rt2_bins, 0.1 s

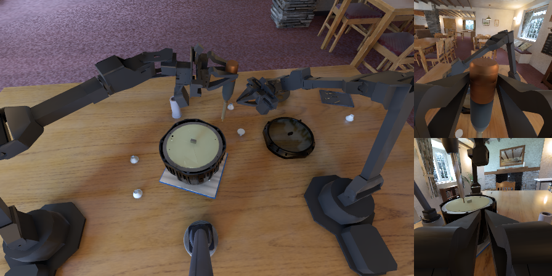R 384 -172 201, -35 94 -4, 94 35 -2, 5. L 307 -112 373, -5 -99 -13, -100 5 -1, 31. Head -6 54. Camera -87 -8 659, 58 -6 -81, -11 -99 0

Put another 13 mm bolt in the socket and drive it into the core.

0 128 128 128 128 128 128 232 112 134 128 127 128 116 156 128 128
